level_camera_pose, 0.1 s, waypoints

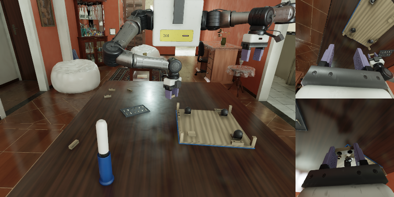R 140 380 954, 0 100 0, 74 0 68, 46. L 476 145 835, 0 100 0, -97 0 -24, 55. Base. Camera 466, 0 39 92, 100 -1 0
R535595489500600500574500568046 L619536459500600500403500476055 B500500500

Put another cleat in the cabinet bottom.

R543593486500600500590500545036 L619536459499600500403499475055
